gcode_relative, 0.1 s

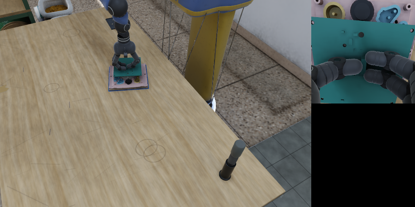R 534 135 817, 0 0 -100, 92 -39 0, 2, tips 0 -13 158, 15 12 159, -15 12 159. Base. Camera 896 1121 1696, -32 -58 -75, -88 48 1

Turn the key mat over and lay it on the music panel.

G91 G1 X0.0 Y0.0 Z0.0 A0.0 B0.0 C0.0 S0.0
